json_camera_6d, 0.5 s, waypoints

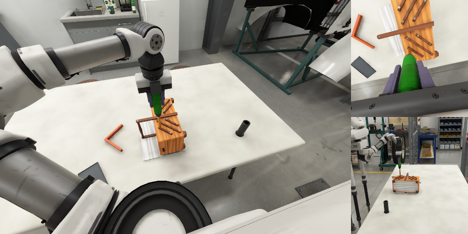R -71 -54 509, -1 65 76, 97 -19 17, 33. Base. Head -16 49. Camera 669, 0 -66 -76
{"arm": {"position": [-0.071, -0.054, 0.509], "rotation": [-0.256, -0.733, 0.631, 0.967, -0.189, 0.173], "gripper": 0.033}, "base": [0.000, 0.000, 0.000], "head": [-0.277, 0.857]}

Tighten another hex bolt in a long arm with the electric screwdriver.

{"arm": {"position": [-0.071, -0.065, 0.497], "rotation": [-0.255, -0.728, 0.636, 0.967, -0.194, 0.166], "gripper": 0.023}, "base": [0.000, 0.000, 0.000], "head": [-0.276, 0.857]}
